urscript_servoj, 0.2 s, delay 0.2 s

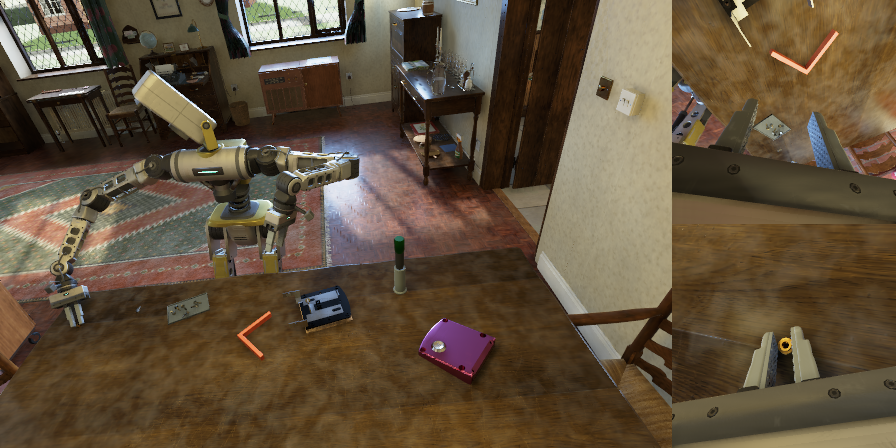R joints 35 71 -67 64 -34 33 -84, 480 -490 18, 61 35 -71, 50 -87 0, 17. L joints 64 82 -50 119 -79 80 -73, 395 293 281, 25 -34 -91, 89 -28 35, 55. Torso joints 419. Base. Camera 1303 649 987, -81 -14 -57, -9 99 -11
servoj([0.6134, 1.2452, -1.1676, 1.1123, -0.5956, 0.5811, -1.4648]) # right
rq_move(217) # right
servoj([1.1213, 1.4292, -0.8806, 2.0834, -1.3777, 1.3976, -1.2811]) # left
rq_move(128) # left
set_torso([0.419])
set_base([0.000, 0.000, 0.0000])

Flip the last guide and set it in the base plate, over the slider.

servoj([0.6480, 1.3122, -1.1829, 1.2008, -0.6357, 0.5734, -1.3875]) # right
rq_move(240) # right
servoj([1.1210, 1.4301, -0.8806, 2.0839, -1.3773, 1.3970, -1.2815]) # left
